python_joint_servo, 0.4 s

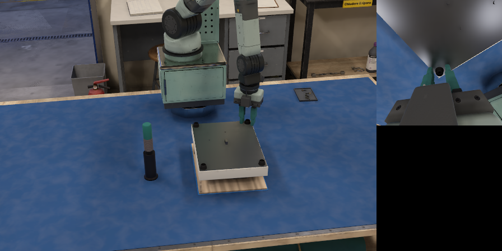R joints -37 40 -6 127 14 14 47, 315 166 104, 0 -1 -100, -47 -88 1, 30. Camera 1823 -196 1024, -85 8 -52, 11 99 -3
arm.servo_j([-0.652, 0.706, -0.104, 2.218, 0.250, 0.237, 0.813])
arm.gripper.move(0.030)

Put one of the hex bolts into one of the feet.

arm.servo_j([-0.664, 0.677, -0.115, 2.223, 0.247, 0.260, 0.819])
